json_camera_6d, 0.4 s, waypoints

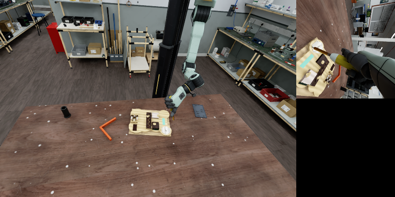R 101 38 905, -78 22 58, -30 68 -67, 0, tips 80 114 95, 28 41 85, 7 39 69, -16 37 60. Base. Camera 1592, 9 -73 -68
{"arm": {"position": [0.101, 0.038, 0.905], "rotation": [0.542, 0.702, 0.462, -0.303, 0.677, -0.671], "gripper": 0.000, "thumb": [0.080, 0.114, 0.095], "index": [0.028, 0.041, 0.085], "middle": [0.007, 0.039, 0.069], "ring": [-0.016, 0.037, 0.060]}, "base": [0.000, 0.000, 0.000]}

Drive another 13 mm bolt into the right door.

{"arm": {"position": [0.039, 0.066, 0.854], "rotation": [0.339, 0.717, 0.609, -0.268, 0.694, -0.668], "gripper": 0.000, "thumb": [0.079, 0.114, 0.096], "index": [0.028, 0.041, 0.082], "middle": [0.006, 0.042, 0.068], "ring": [-0.016, 0.042, 0.058]}, "base": [0.000, 0.000, 0.000]}
